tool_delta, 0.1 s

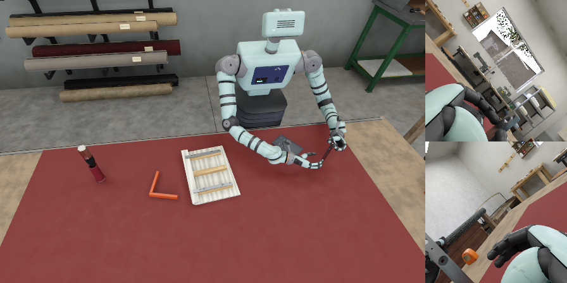R 513 873 675, 93 0 37, 37 0 -93, 34, tips 13 16 104, 20 63 105, 6 63 105. L 561 806 694, -87 -21 -44, -45 0 89, 4, tips 15 -28 90, 16 -52 92, 5 -38 53. Base. Camera 981, 1 75 66, 100 -1 0

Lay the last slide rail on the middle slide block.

R500500501499500500501t500499501i500500500 L500500500500500500496t500494497i501509495m500500500 B500500500
